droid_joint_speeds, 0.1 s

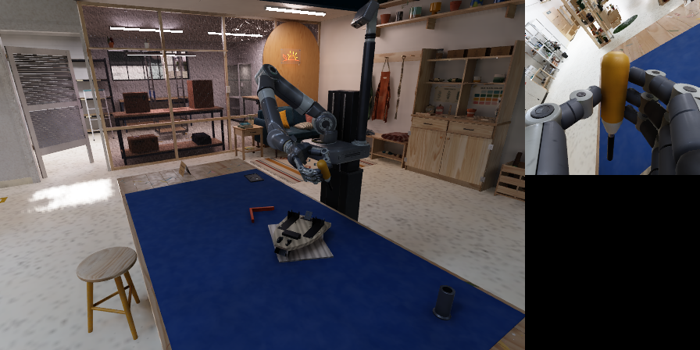R joints 33 49 62 128 64 39 -33, 421 407 346, -10 96 -27, 80 -8 -59, 28, tips 0 -25 174, 30 26 178, 0 26 178, -30 26 178. Torso joints 812. Base. Camera 1134 1188 690, -47 -82 -33, -86 50 -2

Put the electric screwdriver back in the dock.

[-0.51, -0.22, -0.21, -0.12, 0.31, -0.31, 0.72, 0.91, 0.000, 0.000, 0.000, 0.000, 0.000, 0.000, 0.000, 0.000, 0.000, 0.000, 0.000, 0.000, 0.001, 0.000, 0.000, 0.00]
